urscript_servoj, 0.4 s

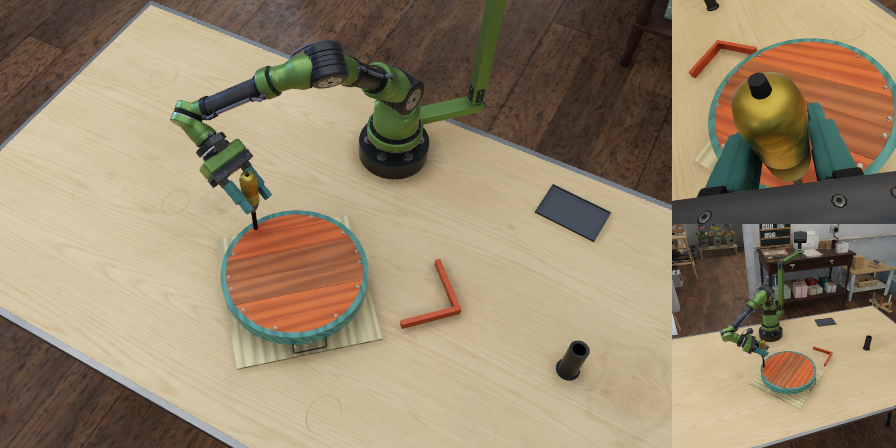R joints 57 40 -42 91 16 138 -14, 193 -370 196, 75 43 -50, 50 -87 0, 40. Camera 1132 -463 1468, -54 15 -83, 28 96 -1
servoj([1.0034, 0.7039, -0.7258, 1.5931, 0.2726, 2.4015, -0.2489])
rq_move(147)

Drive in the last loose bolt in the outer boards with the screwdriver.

servoj([0.9991, 0.6819, -0.7268, 1.5908, 0.2566, 2.4074, -0.2347])
rq_move(255)
